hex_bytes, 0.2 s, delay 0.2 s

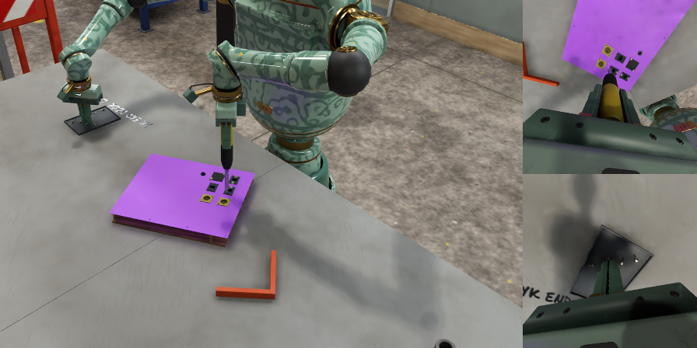R -512 957 1439, 0 100 0, -100 0 9, 2. L -53 765 1085, 1 100 -1, -2 1 100, 30. Base. Camera 972, 3 63 78, 100 -4 0

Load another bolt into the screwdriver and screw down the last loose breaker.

800800800800800800FFD7FE80183E800800800D17800800800
